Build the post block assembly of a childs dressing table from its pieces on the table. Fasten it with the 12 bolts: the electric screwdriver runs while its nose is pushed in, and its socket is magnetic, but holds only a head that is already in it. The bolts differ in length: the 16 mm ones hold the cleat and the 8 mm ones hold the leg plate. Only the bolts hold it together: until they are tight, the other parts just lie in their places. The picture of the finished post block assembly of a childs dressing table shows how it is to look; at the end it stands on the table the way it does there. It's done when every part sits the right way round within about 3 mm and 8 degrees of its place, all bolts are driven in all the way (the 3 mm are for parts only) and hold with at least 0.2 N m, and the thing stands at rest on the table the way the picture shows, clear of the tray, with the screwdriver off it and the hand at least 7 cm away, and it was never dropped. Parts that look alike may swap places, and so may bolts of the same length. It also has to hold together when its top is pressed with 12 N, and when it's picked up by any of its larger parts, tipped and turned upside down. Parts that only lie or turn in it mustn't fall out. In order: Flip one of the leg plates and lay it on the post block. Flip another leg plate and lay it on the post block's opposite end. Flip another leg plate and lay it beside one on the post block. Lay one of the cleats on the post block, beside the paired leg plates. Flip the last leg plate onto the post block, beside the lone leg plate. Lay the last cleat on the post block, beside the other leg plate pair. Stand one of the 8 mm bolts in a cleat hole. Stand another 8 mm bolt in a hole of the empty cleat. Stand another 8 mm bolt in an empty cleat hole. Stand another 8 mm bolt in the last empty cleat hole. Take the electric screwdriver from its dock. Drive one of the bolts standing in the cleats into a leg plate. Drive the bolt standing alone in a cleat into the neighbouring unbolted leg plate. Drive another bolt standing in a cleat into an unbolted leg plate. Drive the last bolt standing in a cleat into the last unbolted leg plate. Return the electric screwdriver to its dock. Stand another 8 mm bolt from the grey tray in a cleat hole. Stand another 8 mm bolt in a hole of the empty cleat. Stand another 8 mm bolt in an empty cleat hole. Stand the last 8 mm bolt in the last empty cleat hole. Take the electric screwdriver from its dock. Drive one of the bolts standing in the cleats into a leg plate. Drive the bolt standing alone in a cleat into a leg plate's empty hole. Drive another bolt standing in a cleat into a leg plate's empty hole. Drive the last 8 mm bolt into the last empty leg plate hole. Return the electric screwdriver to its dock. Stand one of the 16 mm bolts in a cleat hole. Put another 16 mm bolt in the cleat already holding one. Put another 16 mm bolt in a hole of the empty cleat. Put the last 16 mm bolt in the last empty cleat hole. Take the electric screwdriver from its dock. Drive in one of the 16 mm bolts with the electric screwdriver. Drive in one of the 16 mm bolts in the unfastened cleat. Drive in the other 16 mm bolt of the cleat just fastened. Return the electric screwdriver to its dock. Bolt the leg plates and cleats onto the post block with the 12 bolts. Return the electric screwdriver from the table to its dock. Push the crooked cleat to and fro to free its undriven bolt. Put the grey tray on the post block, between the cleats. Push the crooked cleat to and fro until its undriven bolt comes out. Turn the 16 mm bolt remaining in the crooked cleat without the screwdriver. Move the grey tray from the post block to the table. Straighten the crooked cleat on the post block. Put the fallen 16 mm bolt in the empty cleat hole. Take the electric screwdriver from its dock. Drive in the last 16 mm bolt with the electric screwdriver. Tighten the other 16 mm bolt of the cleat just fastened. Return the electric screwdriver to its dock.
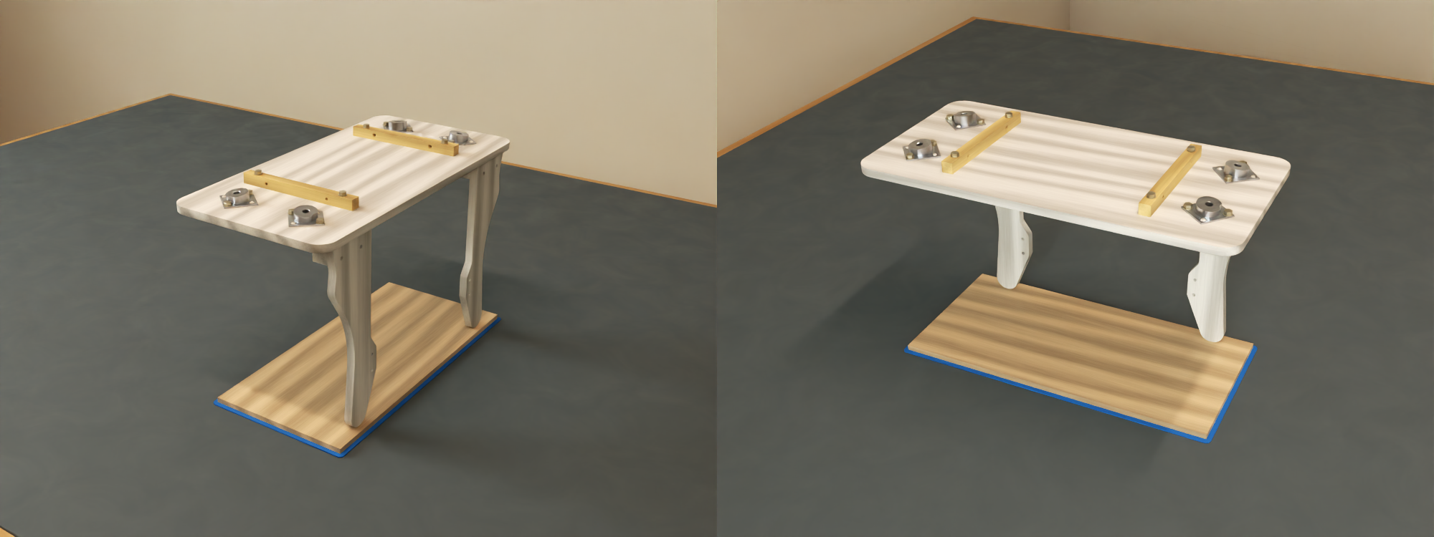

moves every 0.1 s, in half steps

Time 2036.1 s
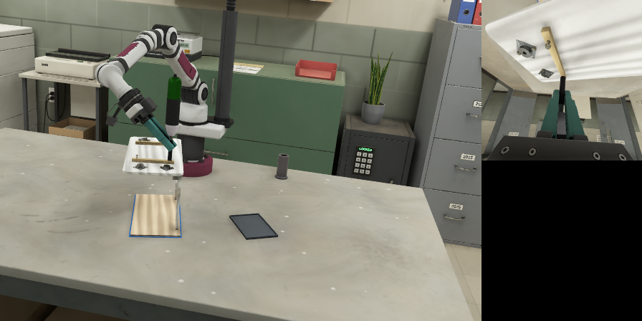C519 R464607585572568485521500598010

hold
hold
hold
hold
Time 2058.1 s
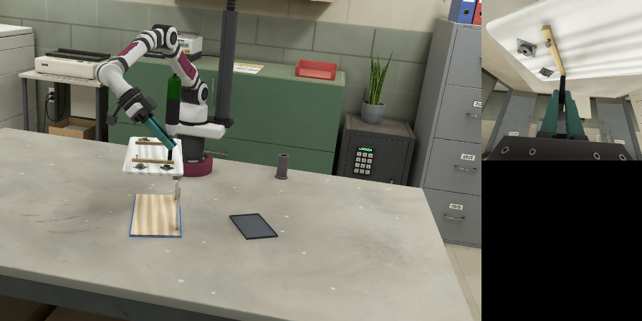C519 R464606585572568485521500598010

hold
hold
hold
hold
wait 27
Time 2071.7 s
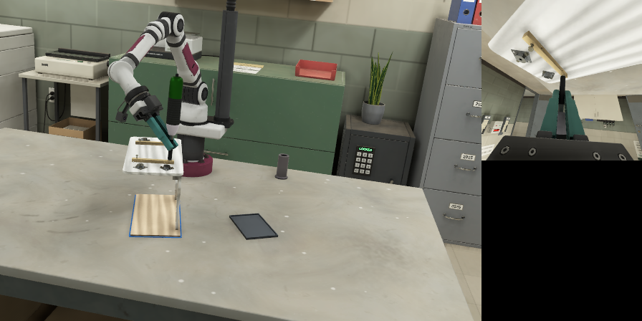C519 R464607584564568465547501588010

R501504502500488500500
R501504502500488500500
R501504502500488500500
R501504502500488500500
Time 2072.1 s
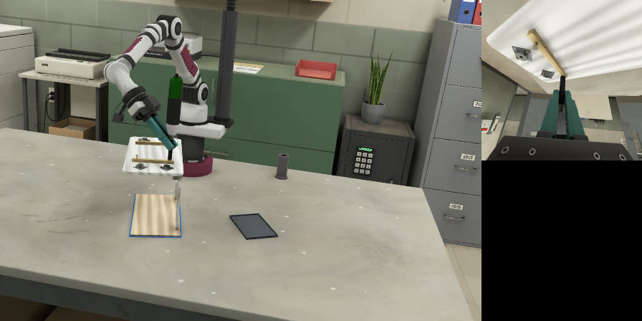C519 R464607585568568471539501592010

R500504500503490500500
R501504502503490500500
R501504502500488500500
R501504502500488500500
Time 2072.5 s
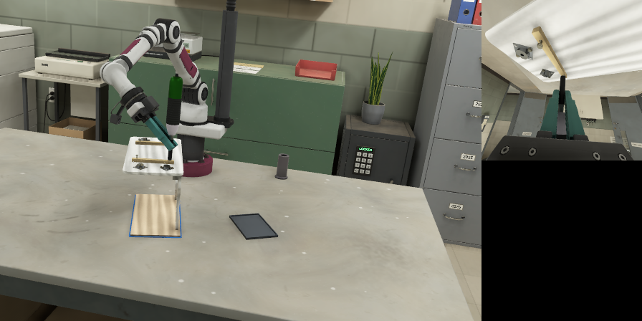C519 R464607585570568477531500595010

R501504502500488500500
R501504502500488500500
R501504502500488500500
R500504500500488500500
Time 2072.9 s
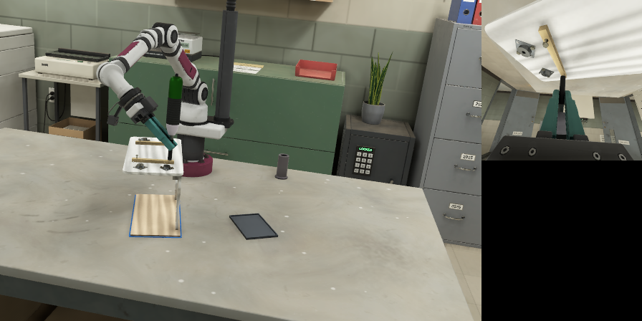C519 R464607585572568483523500597010

R500504500500490500500
hold
hold
hold
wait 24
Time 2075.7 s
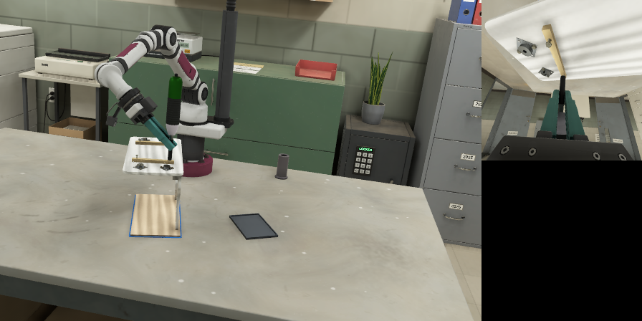C519 R464607585572567485520500598010

hold
hold
hold
hold
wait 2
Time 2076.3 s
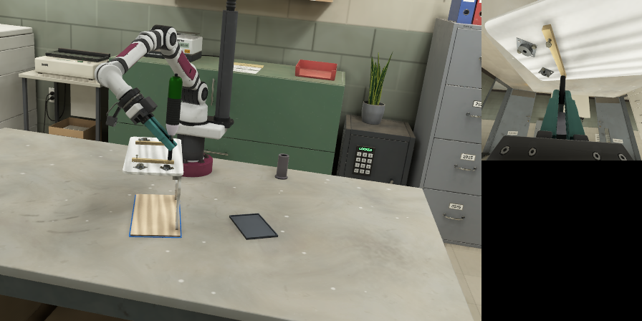C519 R464607585572567485520500598010

hold
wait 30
R500504500501496502500
R500504500500492503500
R500502500498490501500
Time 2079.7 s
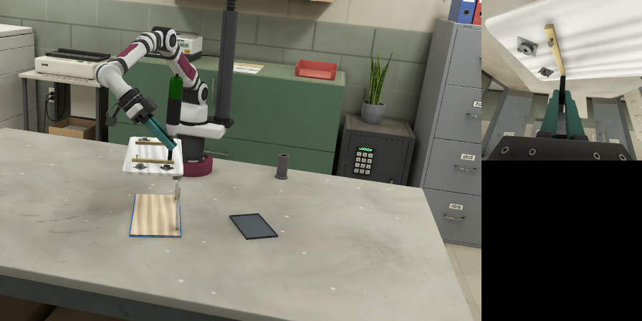C519 R464607585572568488517500599010

R500502500500492500500
R500502500500494500500
hold
hold
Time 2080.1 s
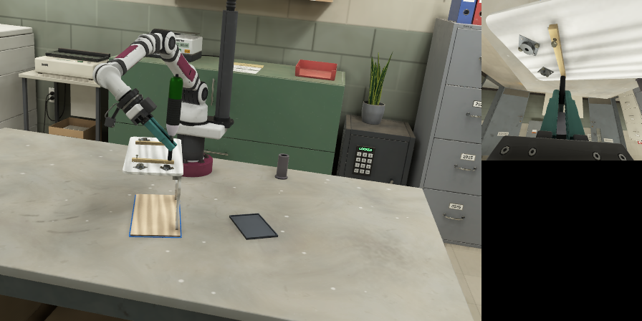C519 R464607585573568491512500599010

hold
hold
hold
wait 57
R499502498
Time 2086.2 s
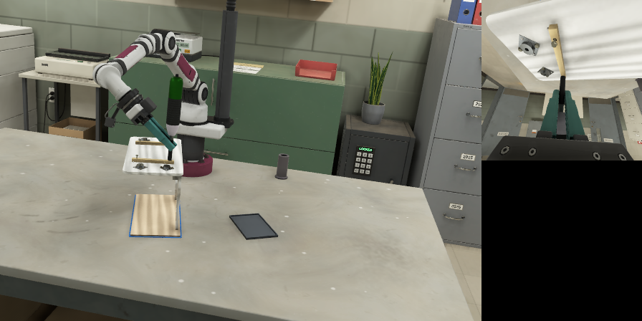C519 R464607585573568491512500599010

hold
R500504500
hold
hold
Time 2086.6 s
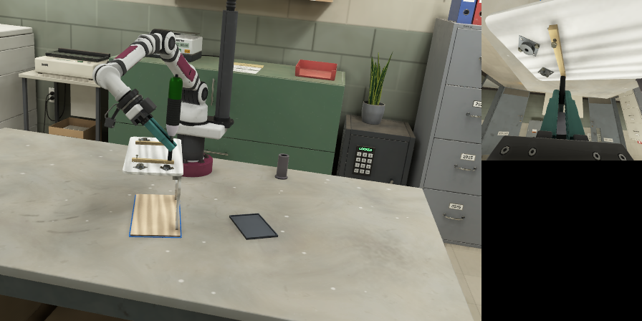C519 R464607585573568491512500599010

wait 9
R500504500
R499506498
hold
hold
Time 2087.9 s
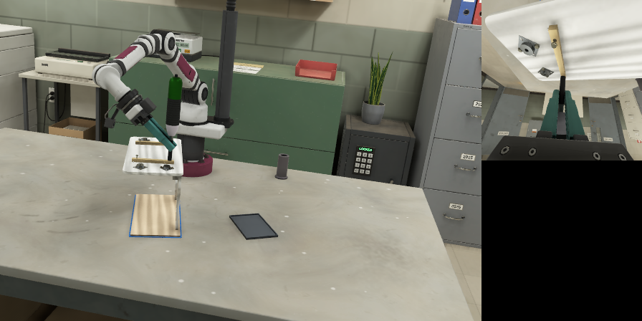C519 R464607585573567491512500599010

R499508498
hold
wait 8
R497508500
R498510501
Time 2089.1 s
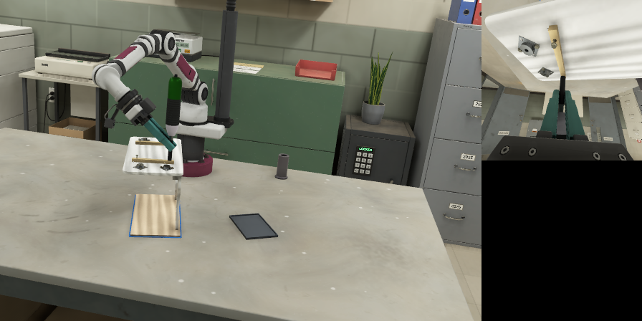C519 R464607585574567491512500599010

hold
R500512500
hold
hold
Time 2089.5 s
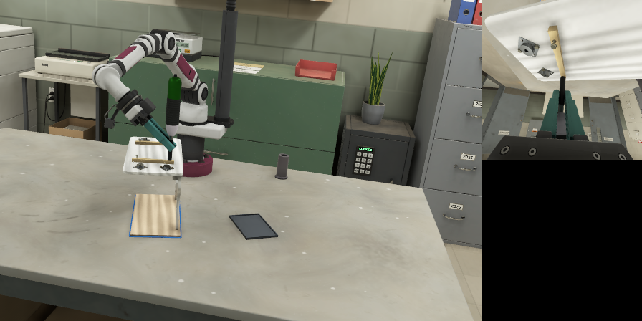C519 R464607585574567491513500599010

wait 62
R500512500
hold
R500512500
hold
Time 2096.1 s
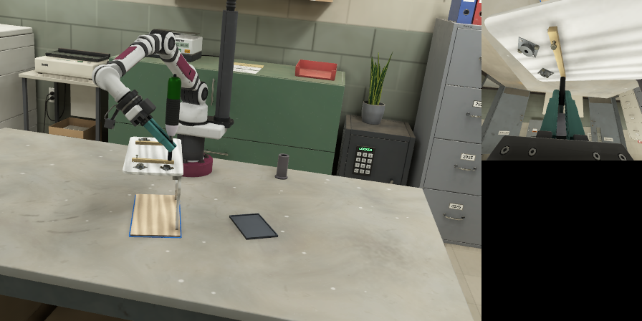C519 R464608585574567491513500599010

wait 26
R500512500
hold
R502514499
hold
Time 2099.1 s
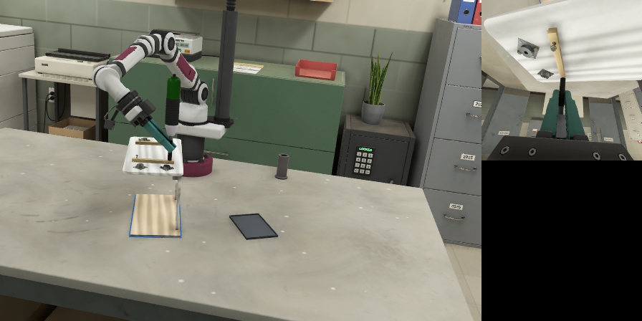C519 R464608585573567491513500599011

R502512499
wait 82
R500508500
R500504500
R500502500
R502500499
R502496499
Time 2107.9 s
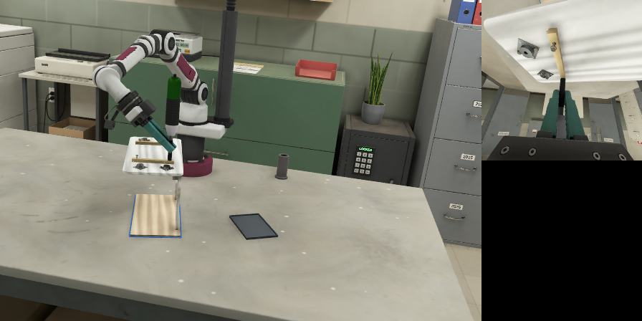C519 R464608585573568491512500599010

R500492500
R500486500
R500478500
R502474499
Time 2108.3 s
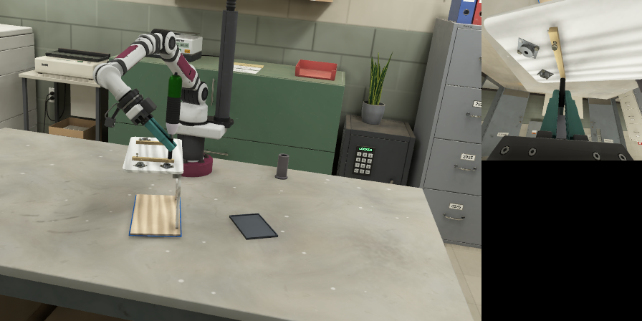C519 R464606585573568491512500599010

R500480500
R500484500
R499486498
R499490498
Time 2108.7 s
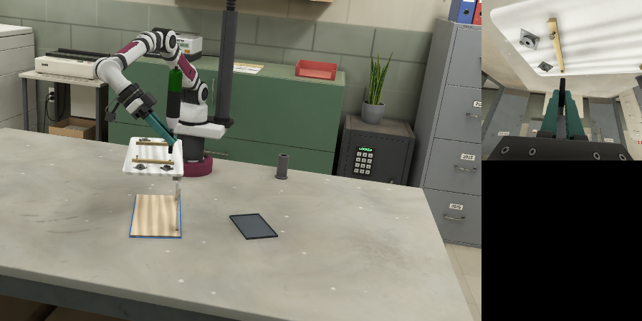C519 R464603585573568491513500599010

hold
hold
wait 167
R503498500
R507496500
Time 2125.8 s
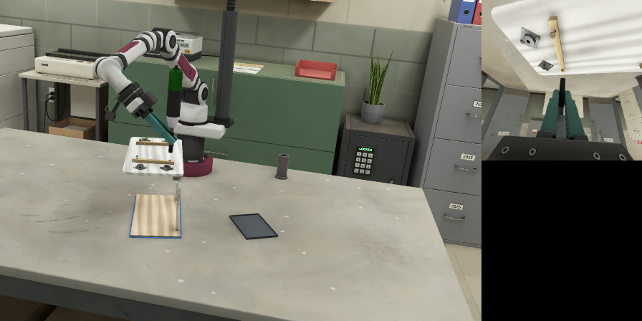C519 R464603585573568491513500599010

R516496501501498502500
R527496500501496504500
R539494499
R549492499501496502500
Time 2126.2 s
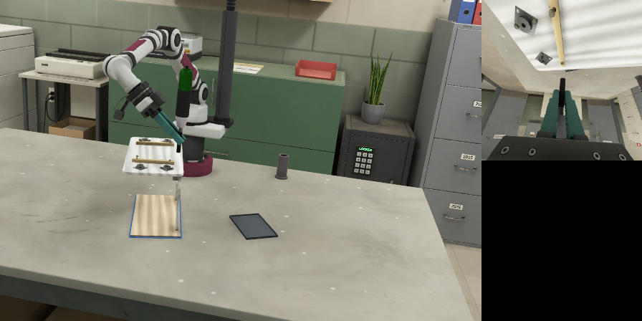C519 R471602585571570492511500599010

R558490502501494502500
R568492504500492503500
R575492504500492503500
R576492506500492500500
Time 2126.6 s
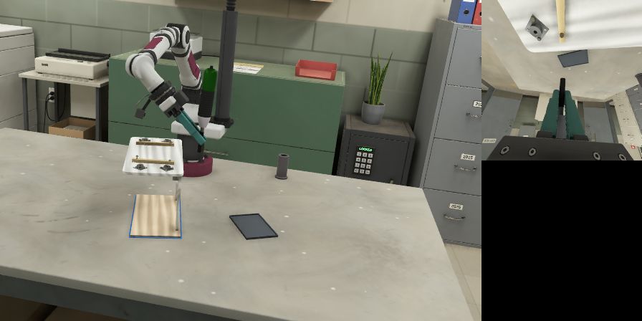C519 R486601586569572497505500600010

R576492508500492497500
R577492510499492498500
R577492513499492498500
R578494517500492497500
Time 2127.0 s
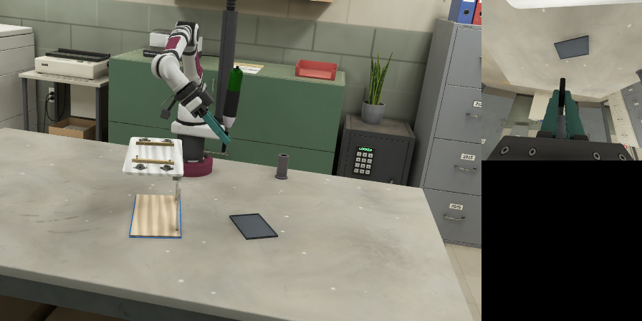C519 R502600588569572501499500600010

R577496520500492497500
R575498521499492498500
R572502524499492498500
R570504528500492497500
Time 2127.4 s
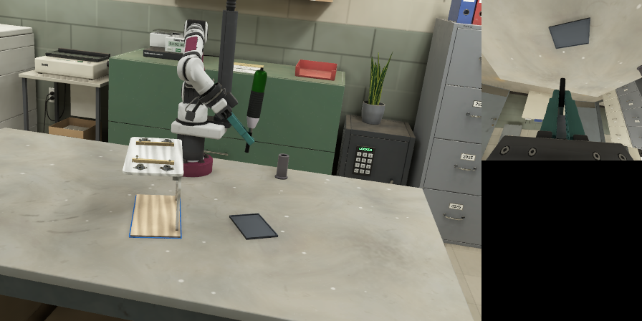C519 R517601593569572504494500600010

R570508530502492499500
R570512530502492499500
R569516533500494497500
R568518534500494497500
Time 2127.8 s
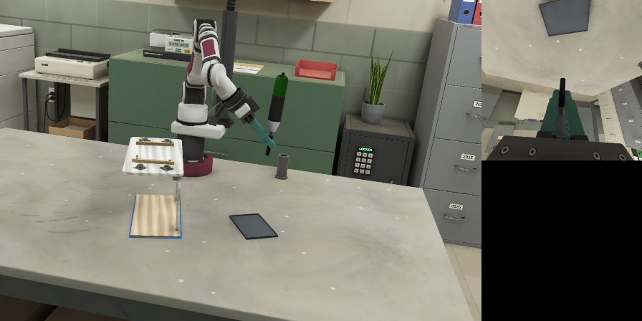C519 R532604600569572508488499599010

R563522535499492498500
R561526535499492498500
R559528536500494497500
R556528538500494497500
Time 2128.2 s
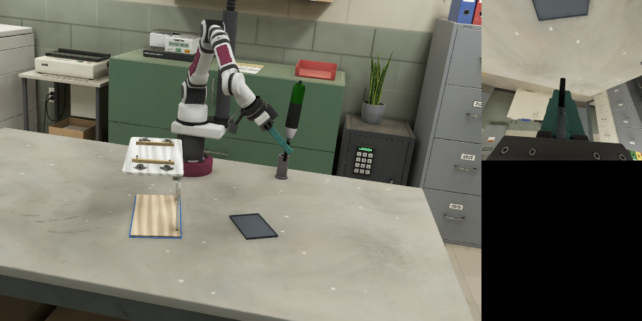C519 R544609607568572512484500599010

R555528541499492498500
R556528545500492500500
R557528547502492499500
R556528548500492497500
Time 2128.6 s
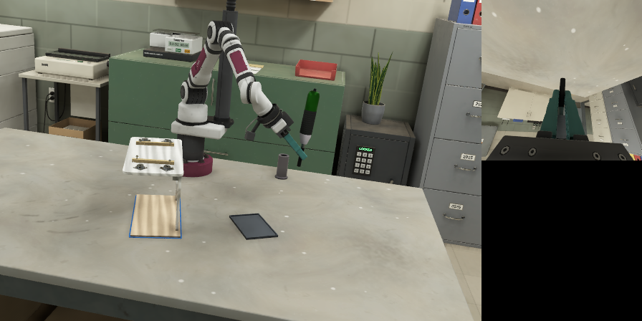C519 R557616618568572516477500597010

R554530549500494497500
R551532549499494498500
R548532551500494500500
R547532553502492499500
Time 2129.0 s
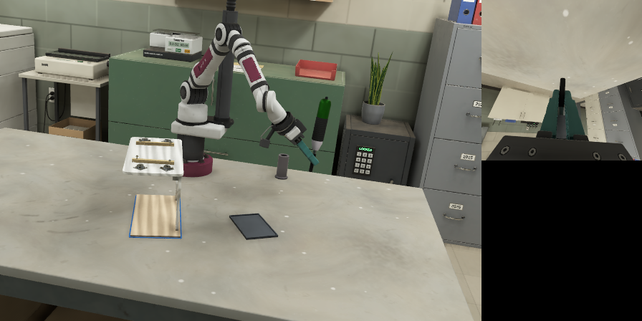C519 R568623629567572519473500596010

R543532551500492497500
R536532545500494497500
R529526539502496499500
R523520531500496500500
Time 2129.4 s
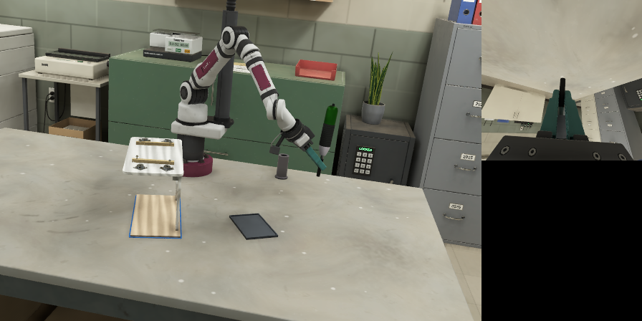C519 R575629637566572522469500595010

R516516525
R512510516
R507504510502498499500
hold
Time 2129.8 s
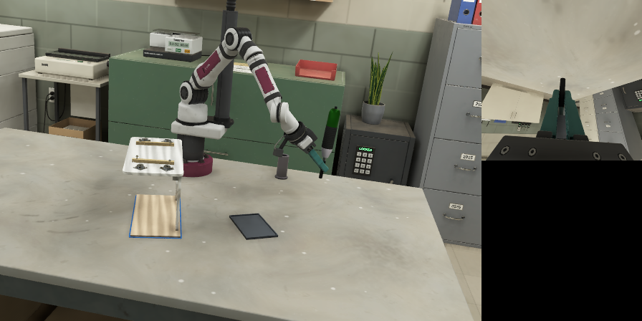C519 R577632641566572523467500594010

hold
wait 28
R500500500
R500500500503502500500
R501502502506506501500
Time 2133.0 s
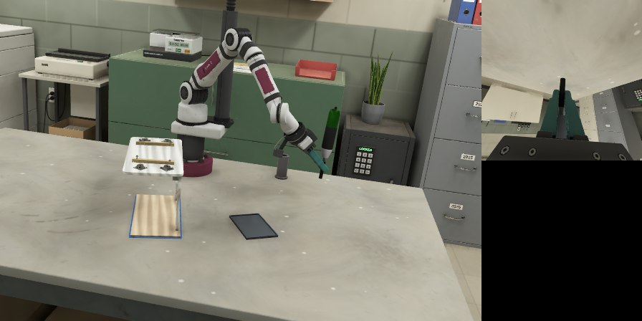C519 R577632641566572523468499595010

R502504503511510502500
R504508502514512502500
R504510502517514502500
R505510504517514502500
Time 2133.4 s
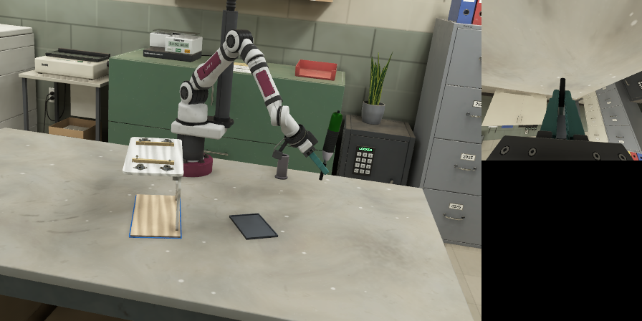C519 R578634642566571525476489596010

R505508504517516502500
R505508504517516502500
R505510504517516502500
R505510504518514501500
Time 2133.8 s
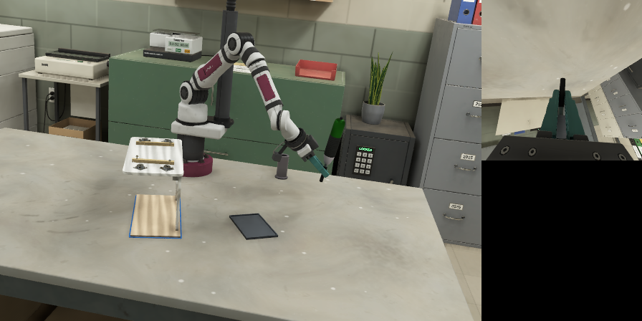C519 R579636642567569526488476596010

R505508504517514500500
R505508504517516500500
R505508504517516500500
R505508504517516500500
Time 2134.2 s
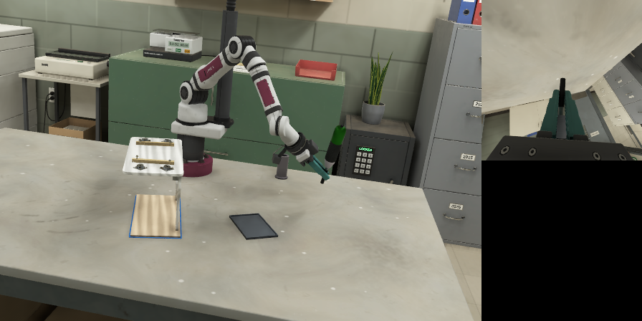C519 R581638643569567528497464593010

R507508502517516500500
R507508502518514497500
R506506501518514497500
R506508501518516497500
